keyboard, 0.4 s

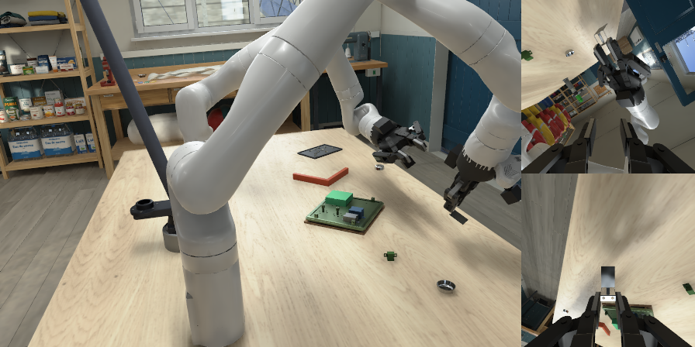R 389 394 837, -8 86 50, -78 25 -57, 20. L 318 305 920, 15 1 -99, 83 -55 12, 34. Camera 1265, -2 34 94, 100 7 0

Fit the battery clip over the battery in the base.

R> a16 r26 s2 i16 j2 x6 L> d1 f2 s6 k1 j2
